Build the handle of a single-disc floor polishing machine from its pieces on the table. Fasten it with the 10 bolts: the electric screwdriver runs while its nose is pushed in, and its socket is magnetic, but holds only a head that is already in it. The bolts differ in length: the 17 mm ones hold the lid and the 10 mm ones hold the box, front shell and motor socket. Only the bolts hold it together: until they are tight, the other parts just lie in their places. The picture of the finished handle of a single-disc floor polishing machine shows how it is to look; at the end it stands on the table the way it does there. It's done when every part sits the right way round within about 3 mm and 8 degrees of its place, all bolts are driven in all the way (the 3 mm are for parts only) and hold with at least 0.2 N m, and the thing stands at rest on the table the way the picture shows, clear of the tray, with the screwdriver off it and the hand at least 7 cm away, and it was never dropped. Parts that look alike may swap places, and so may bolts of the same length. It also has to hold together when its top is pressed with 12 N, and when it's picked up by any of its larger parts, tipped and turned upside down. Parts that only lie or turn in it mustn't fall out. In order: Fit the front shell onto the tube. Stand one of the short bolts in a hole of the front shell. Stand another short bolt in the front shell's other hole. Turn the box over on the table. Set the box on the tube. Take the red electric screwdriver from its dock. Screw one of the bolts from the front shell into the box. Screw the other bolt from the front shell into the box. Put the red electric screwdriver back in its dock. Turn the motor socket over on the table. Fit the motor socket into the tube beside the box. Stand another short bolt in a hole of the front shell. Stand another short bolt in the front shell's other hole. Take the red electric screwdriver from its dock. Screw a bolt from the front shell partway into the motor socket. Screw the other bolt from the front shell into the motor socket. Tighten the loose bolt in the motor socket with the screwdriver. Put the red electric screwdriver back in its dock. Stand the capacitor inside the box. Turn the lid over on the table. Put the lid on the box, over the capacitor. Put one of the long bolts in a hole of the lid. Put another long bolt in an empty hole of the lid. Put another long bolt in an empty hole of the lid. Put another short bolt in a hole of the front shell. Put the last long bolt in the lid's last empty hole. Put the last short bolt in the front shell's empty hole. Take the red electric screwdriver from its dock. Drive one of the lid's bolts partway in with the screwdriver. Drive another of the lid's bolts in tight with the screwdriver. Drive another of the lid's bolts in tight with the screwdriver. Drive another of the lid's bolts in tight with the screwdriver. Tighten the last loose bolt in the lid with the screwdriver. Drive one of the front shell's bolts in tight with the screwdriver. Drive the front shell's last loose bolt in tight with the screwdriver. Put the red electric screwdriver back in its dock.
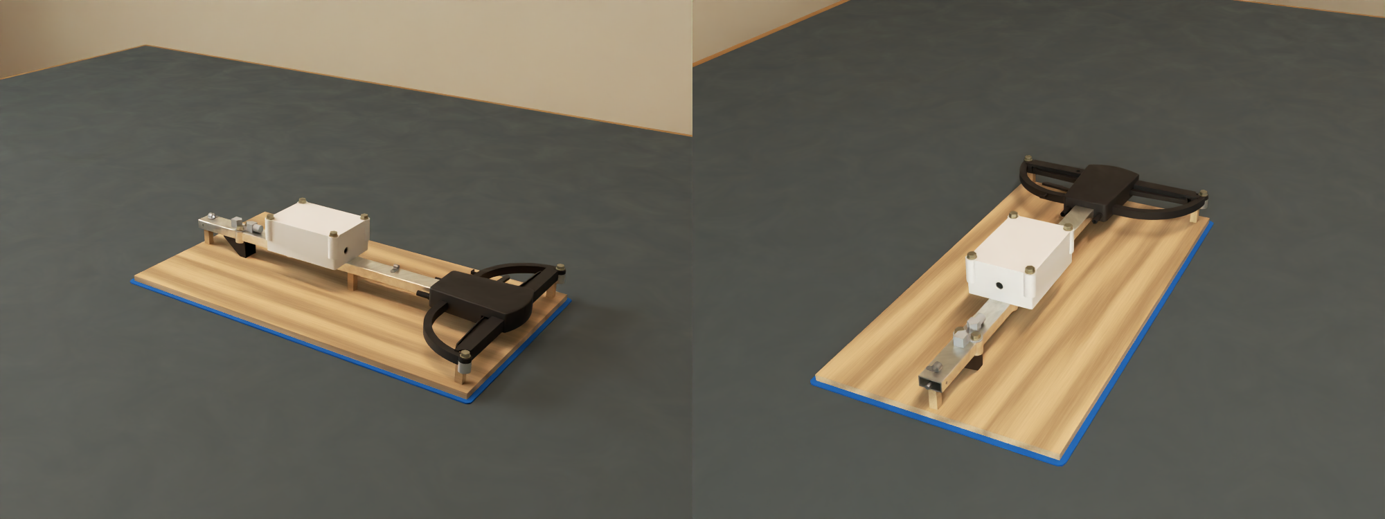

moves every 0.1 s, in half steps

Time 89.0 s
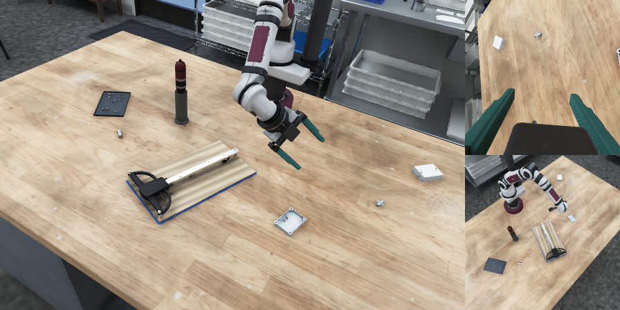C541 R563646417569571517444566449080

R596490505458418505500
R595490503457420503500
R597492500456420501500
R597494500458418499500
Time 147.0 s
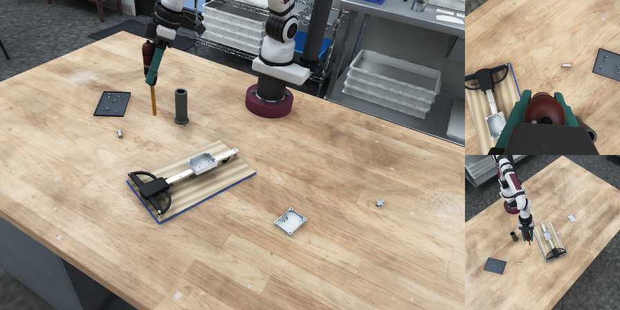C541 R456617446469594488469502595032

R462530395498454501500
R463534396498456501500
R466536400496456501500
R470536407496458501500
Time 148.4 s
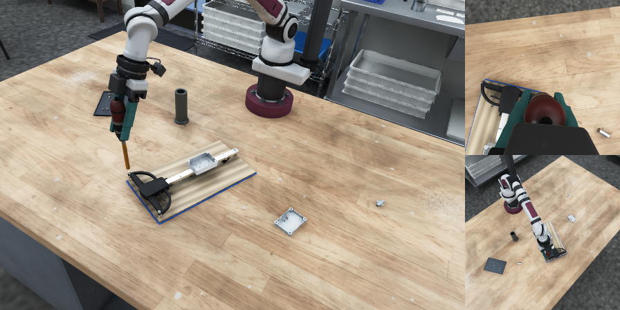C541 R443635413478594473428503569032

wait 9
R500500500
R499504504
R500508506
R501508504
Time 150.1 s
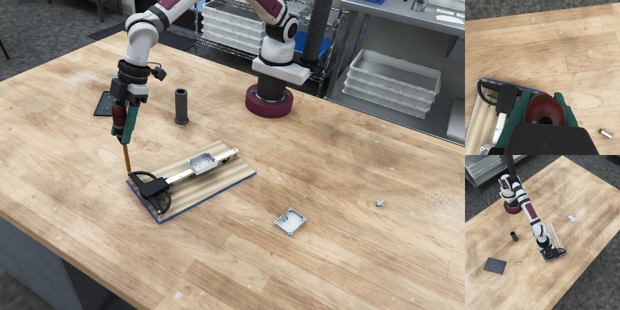C541 R444638414478594473428503569032

R500504500
R500504500
R501502502
R501502502
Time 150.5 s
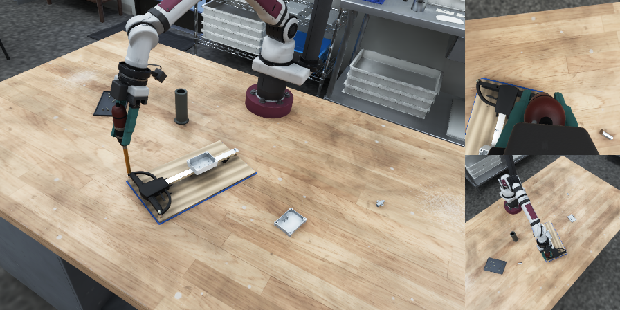C541 R443639414478594473428503569032

hold
R500502500
hold
hold
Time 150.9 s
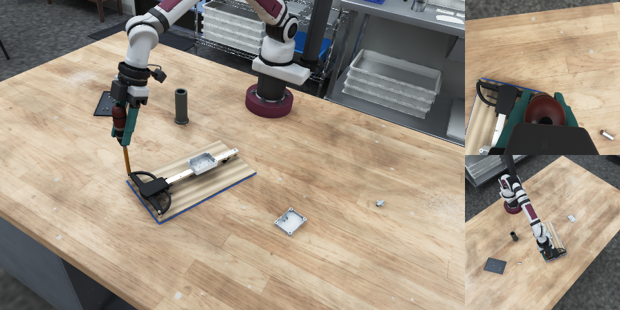C541 R443639413478594473428503569032

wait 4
R500500500
hold
R500496500
R500494500
R500492500
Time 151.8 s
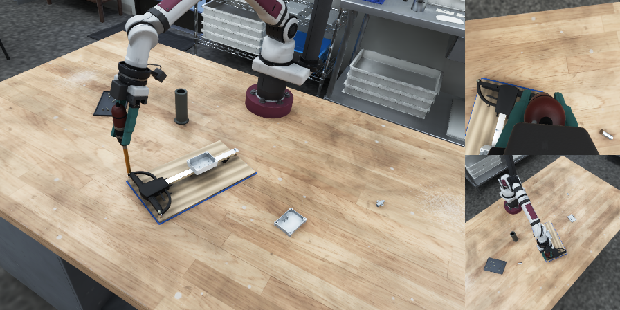C541 R444639413478594473428503569032

R500490500
R499486498
R499482498
R499482498
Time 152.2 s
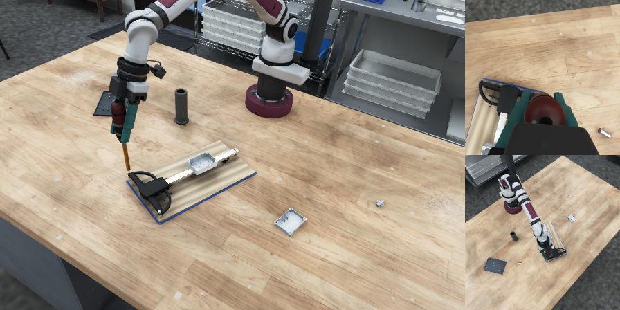C541 R443636413478594474428503569032

R497484499
R497486499
R497488499
hold
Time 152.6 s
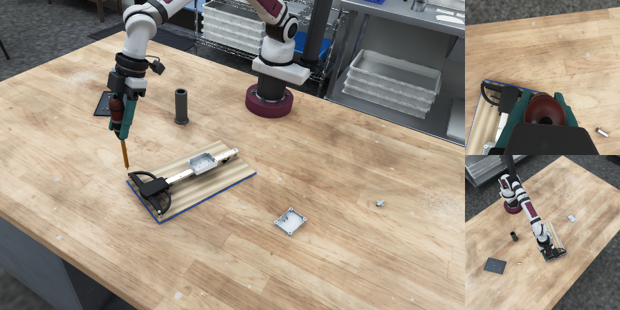C541 R443634413478594474428503569032

hold
hold
hold
hold
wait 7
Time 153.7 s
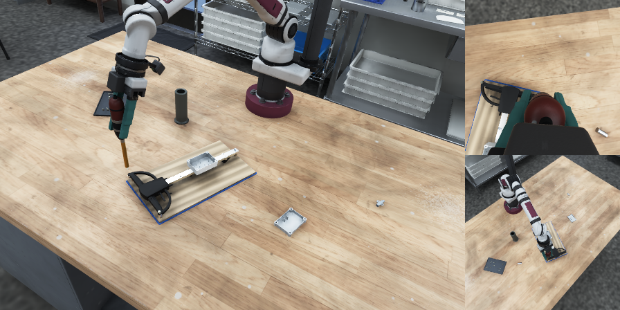C541 R443634413478594473428503569032

hold
hold
hold
hold
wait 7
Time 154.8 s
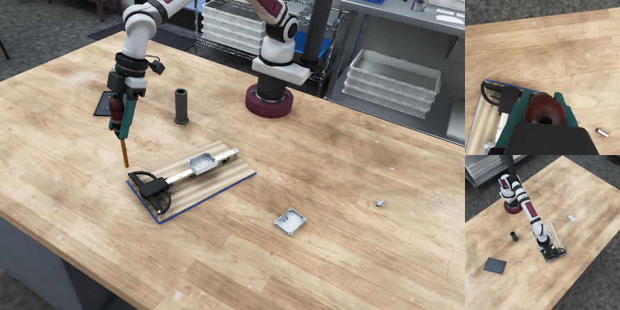C541 R443634413478594473428503569032

hold
hold
R503492501
R504480501
R520470504500496500500
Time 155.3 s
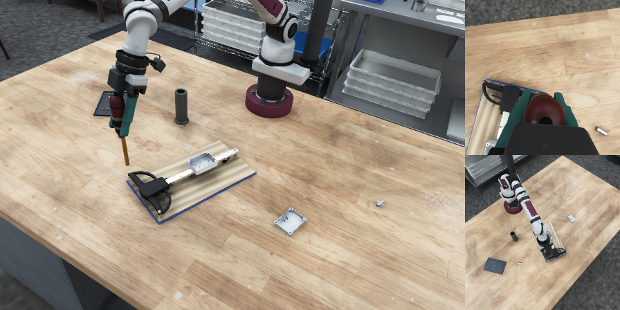C541 R444631413478594473427503569032

R542462507500492500500
R571462511500488500500
R593466514500484500500
R606480516502482499500
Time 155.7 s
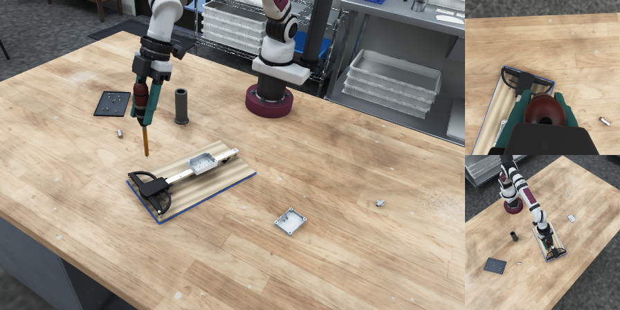C541 R459624415480593471421502561032

R611496519501482497500
R607512520501482497500
R597524519501482497500
R579532517501486497500
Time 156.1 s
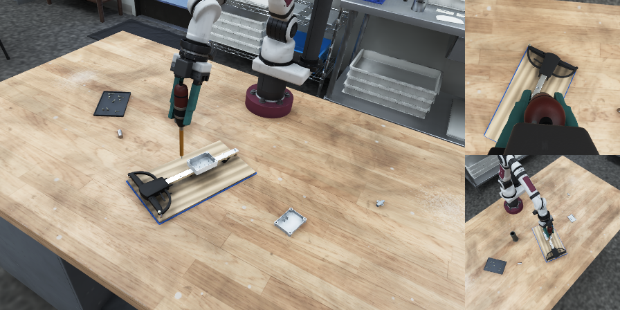C541 R480627419483593468414502551032

R559534513501490497500
R536532507501494497500
R516528503
R506518500
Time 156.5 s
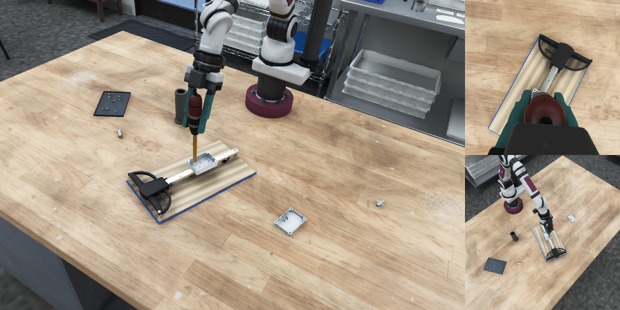C541 R486634420486594468412503548032

hold
R501500502
hold
R500498500
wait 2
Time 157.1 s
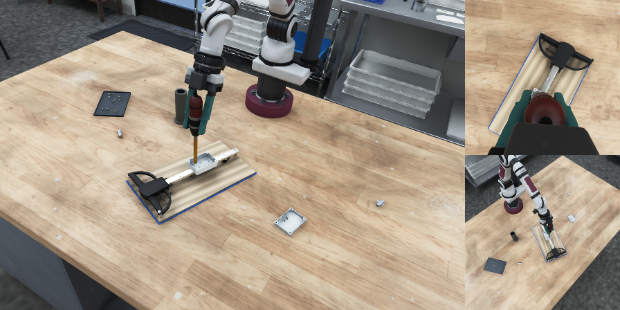C541 R486634420486594469412503548032

hold
hold
hold
hold
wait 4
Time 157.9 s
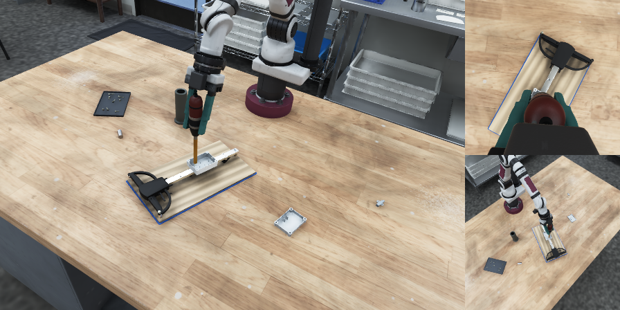C541 R486634420486594469412503548032

hold
R500500500
R502502499
R502504499
R502506499
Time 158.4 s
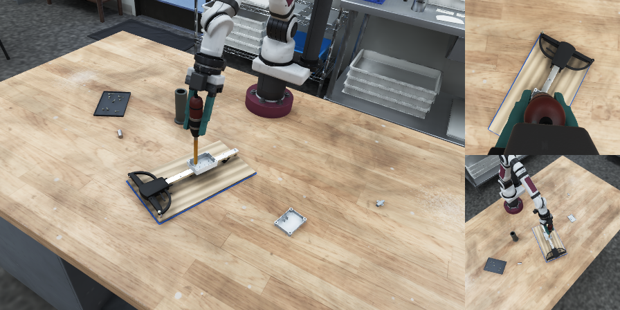C541 R486635420486594469412503548032

R500508500
R500508500
R500506500
hold
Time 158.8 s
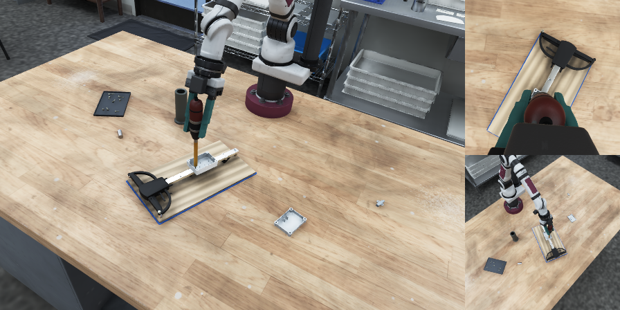C541 R486637420486594469412503548032

R500502500
R500502500
R500502500
R500502500
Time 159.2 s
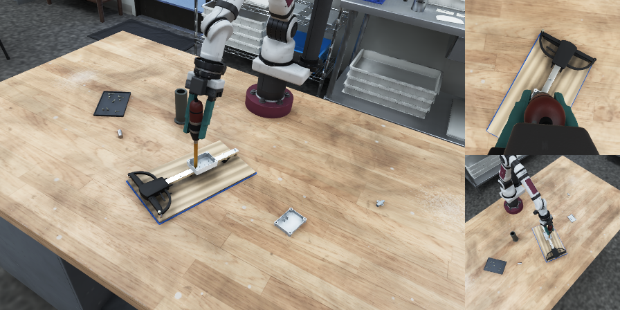C541 R486637420486594468412503548032

hold
R500500500
R500500500
hold
hold
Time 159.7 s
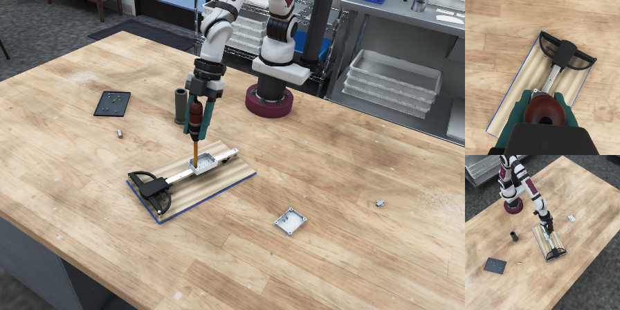C541 R486638420486594469412503548032

hold
hold
hold
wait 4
R500500500
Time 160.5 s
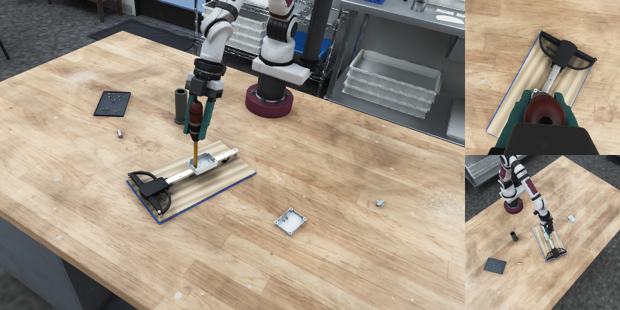C541 R486638420486594468412503548032

R502502499
R502504499
hold
R501502502
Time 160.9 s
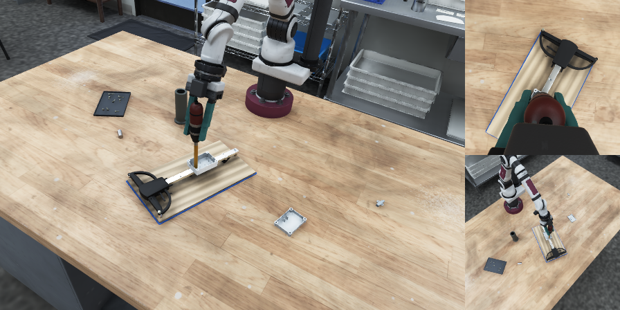C541 R487639420486594469412503548032

R500504500
R500506500
R500508500
R500510500
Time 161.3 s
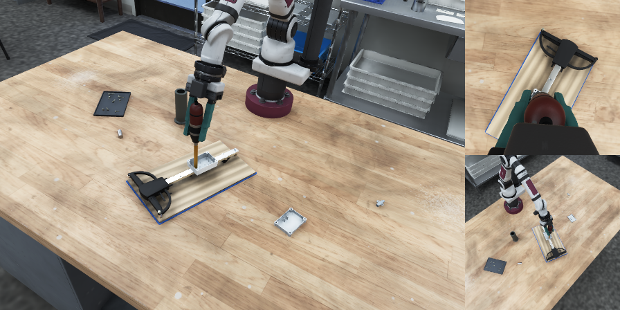C541 R487639420486594469412503548032

R500508500
hold
hold
hold
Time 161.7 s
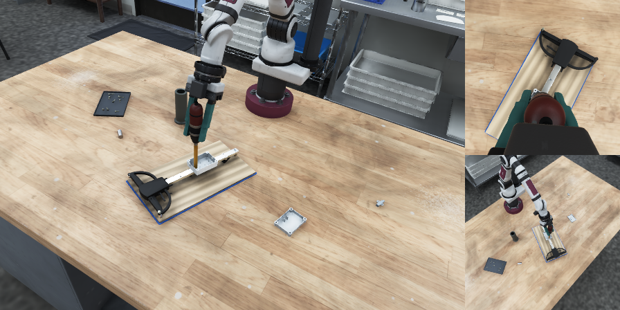C541 R487639420486594469412503548032

hold
hold
hold
hold
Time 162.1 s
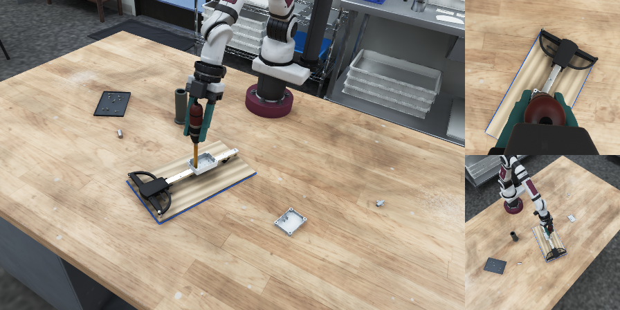C541 R487640420486594469412503548032

hold
hold
hold
hold
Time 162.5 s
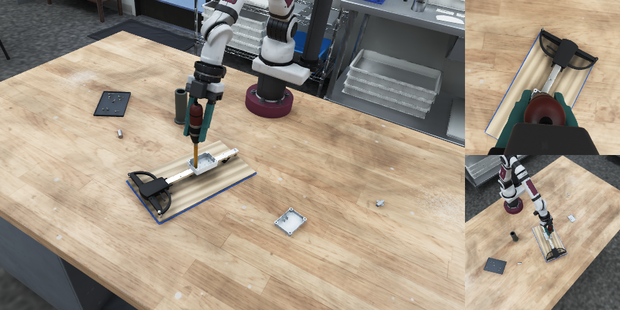C541 R487640420486594469412503548032

hold
hold
hold
hold
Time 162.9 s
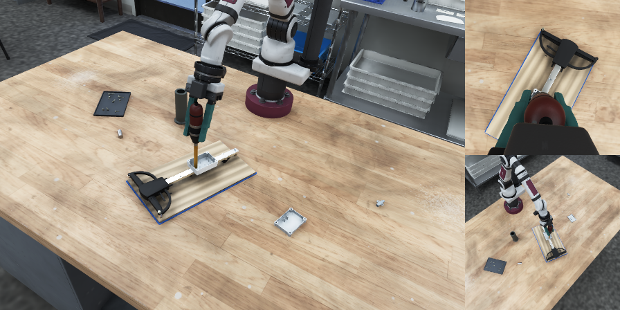C541 R487640420486594469412503548032

hold
hold
hold
R500508500
hold
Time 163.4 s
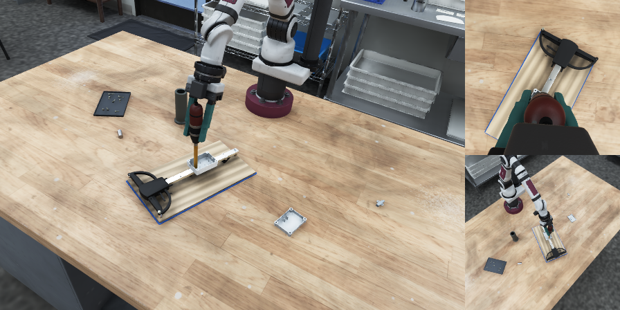C541 R487640420486594469412503548032

R500508500
hold
hold
hold
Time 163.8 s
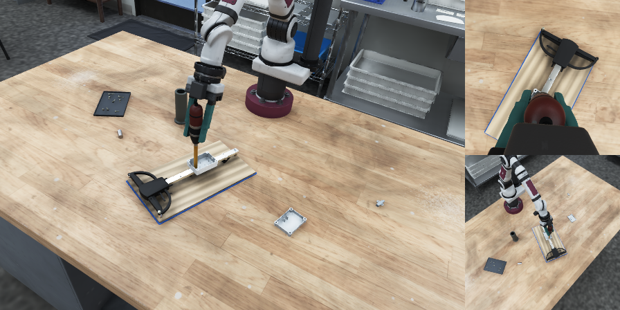C541 R486640420486594469412503548032

hold
hold
R499508498
hold
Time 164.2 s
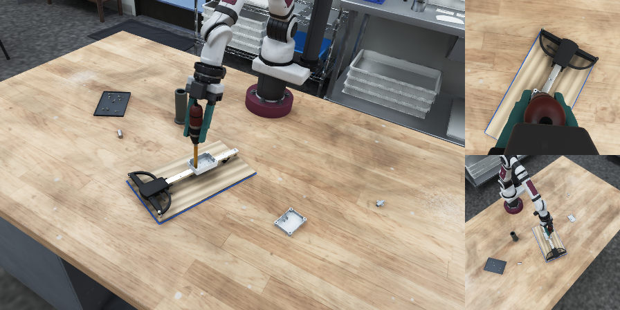C541 R486640420486594469412503548032

R500506500
hold
hold
hold
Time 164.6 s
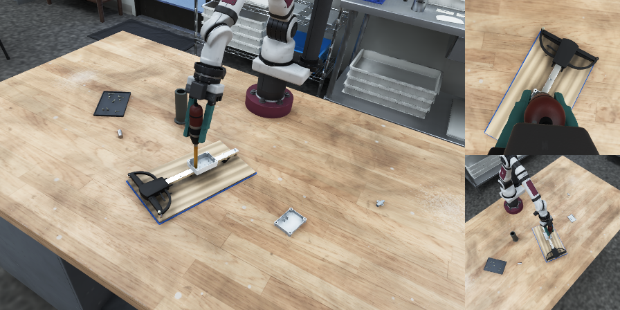C541 R486640420486594469412503548032

R502506499
hold
hold
R500506500
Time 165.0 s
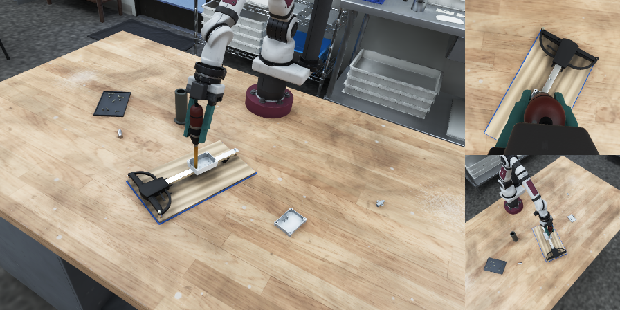C541 R487640420485594469412502548032

hold
R500508500
hold
hold
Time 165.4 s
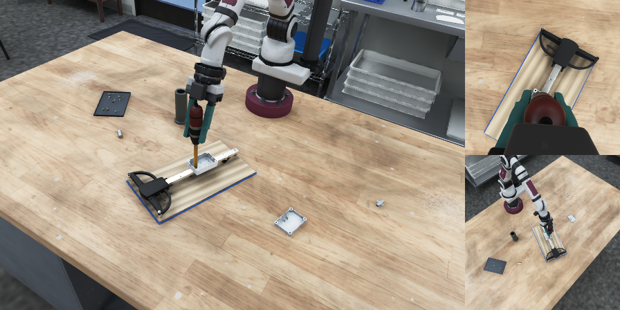C541 R487641420486594469412503548032

hold
hold
hold
hold
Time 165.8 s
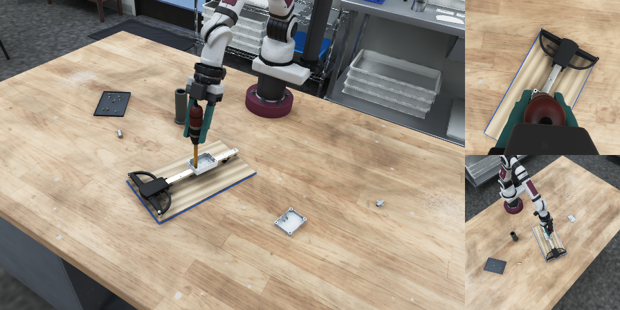C541 R487641420486594469412503548032

hold
R500504500500498500500
R500502500500496500500
R500500500500494500500
R502500499500492500500
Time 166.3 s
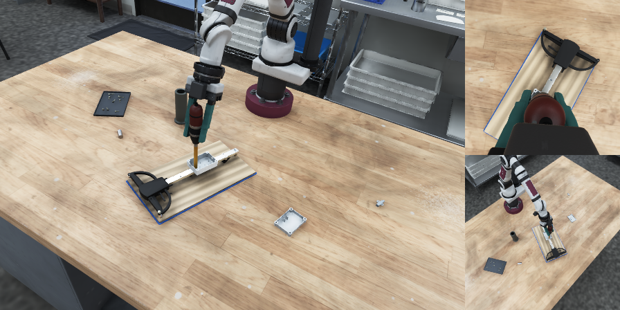C541 R486640420487594468411503545032

R502500499
R500498500
hold
R500496500
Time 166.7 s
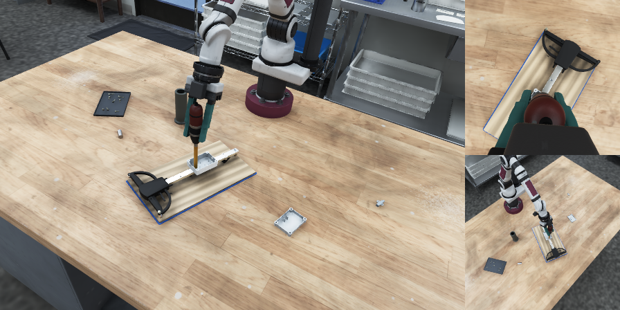C541 R486640420487594468410503544032

R500494500
R502492499
R500492500
R500494500
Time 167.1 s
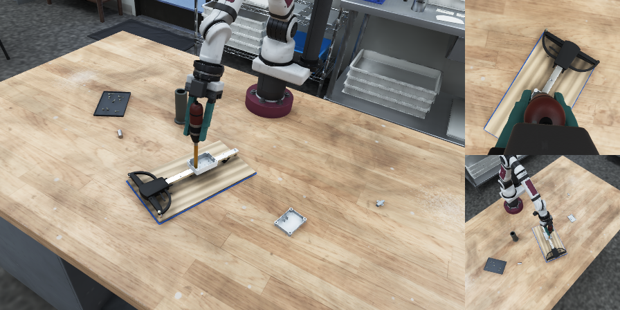C541 R487639420487594468410503544032

R500494500
R500494500
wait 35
R500498500
R500496500
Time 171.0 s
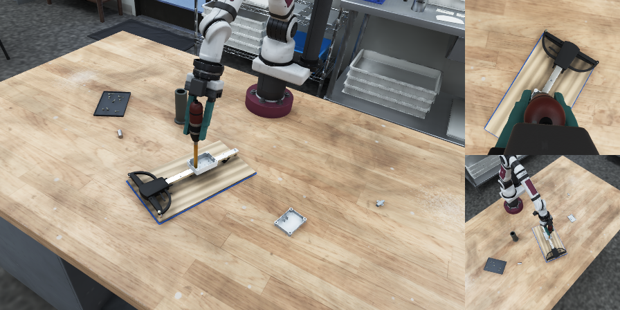C541 R487638420487594468410503544032

R500494500
R500492500
R500488500
R499482498
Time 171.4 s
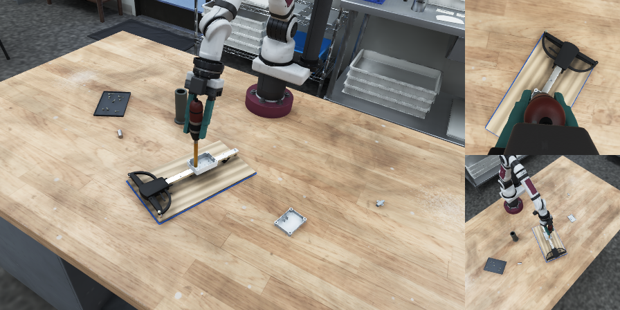C541 R487637420487594468410503544032

R494480487
R483484468500502500500
R474490445500504500500
R466490427500504500500
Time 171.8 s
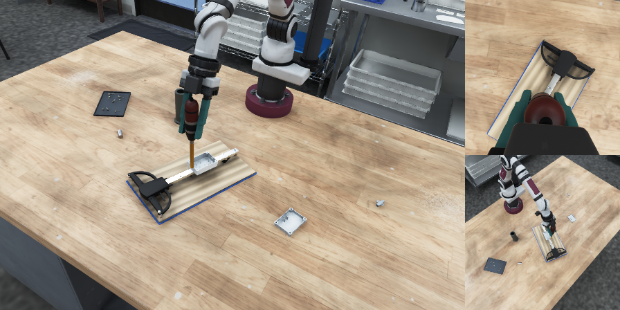C541 R483634413487594469411503545032

R460492414498506501500
R455492412496506501500
R456494415497506503500
R458492421
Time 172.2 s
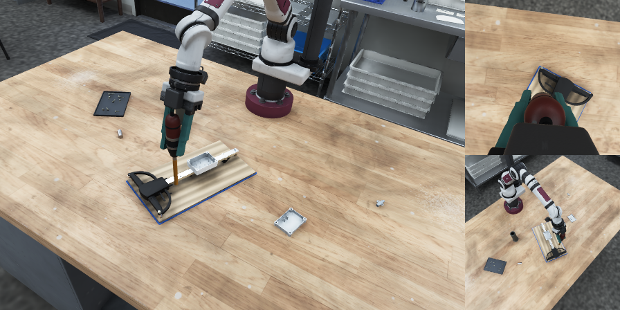C541 R475632396486594470413503549032

R465492429498504501500
R472494444498504501500
R478498457496504501500
R483502468
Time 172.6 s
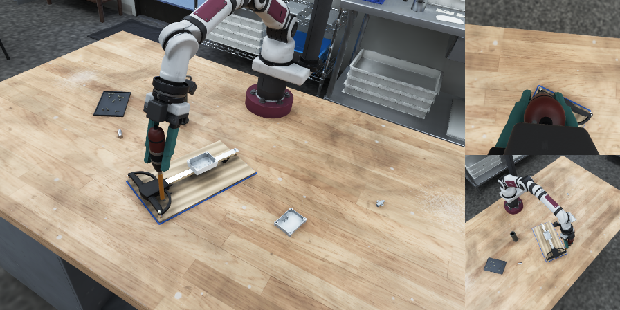C541 R469632384485594470414503551032

R489508478
R494516489
R497516497
hold
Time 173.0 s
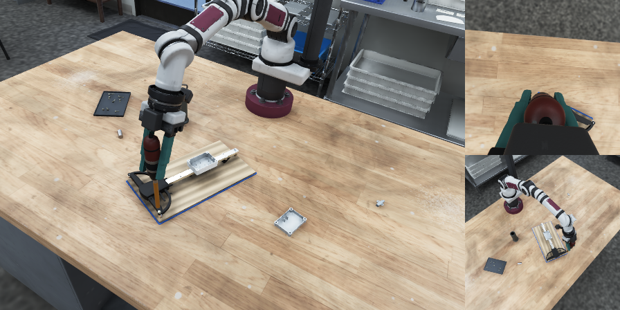C541 R468635381485594469414503551032

hold
hold
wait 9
R500500500
R503502501
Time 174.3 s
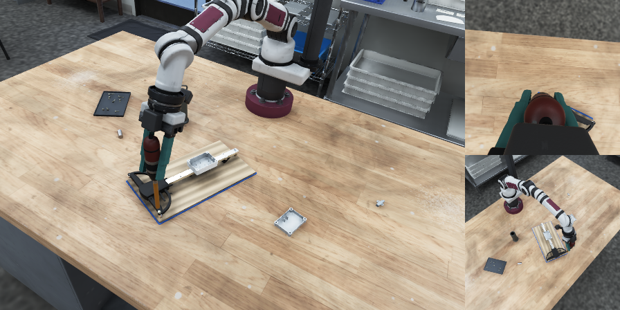C541 R467635381485594469414503551032

R503506503
R504510505
R501510504
R503510501
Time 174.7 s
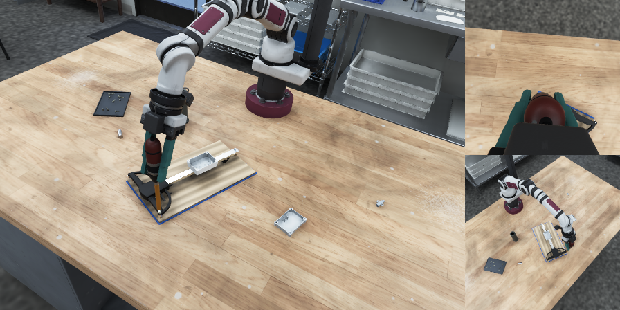C541 R468637382484594469414503551032

R503508501
R502506499
R500506500
hold
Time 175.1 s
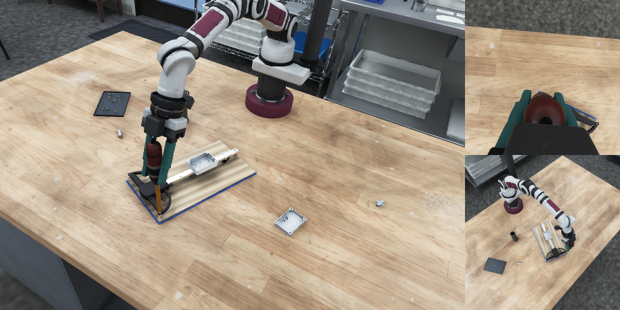C541 R468639382485594469414503551032

R500502500
R500502500
R500504500
hold
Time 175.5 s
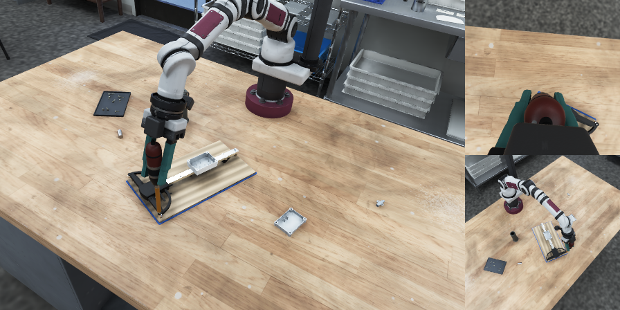C541 R468639382484594469414503551032

R502504499
hold
hold
hold
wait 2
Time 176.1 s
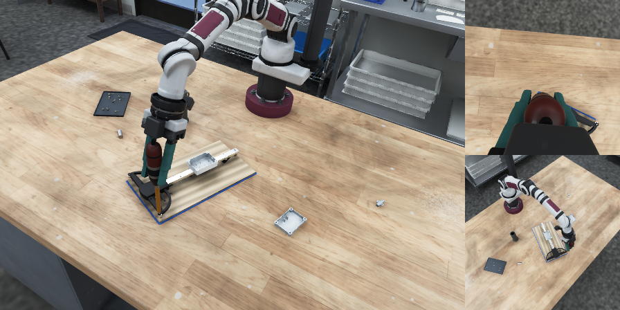C541 R468639382484594469414502551032

R504504501
hold
R506502498
R506502498
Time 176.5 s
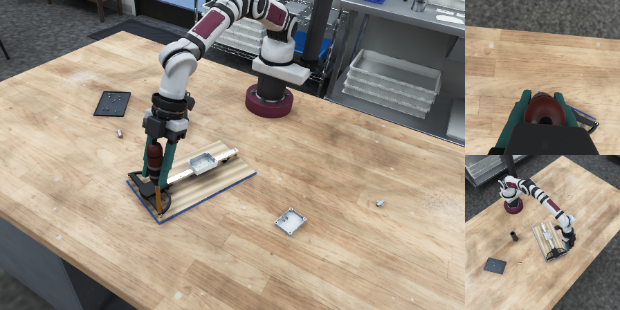C541 R468639381484594469414502551032

R506504500
hold
R503502503
hold
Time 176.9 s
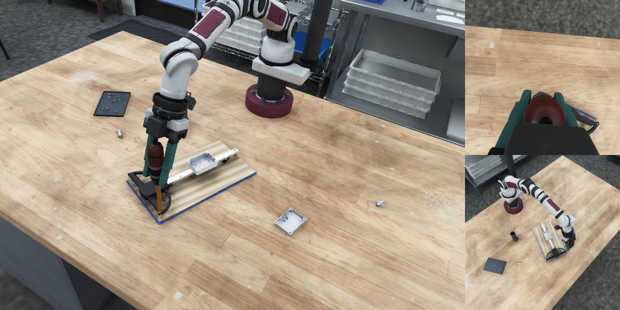C541 R469639382484594469414502551032

R501502502
R499502503
R498504501
hold
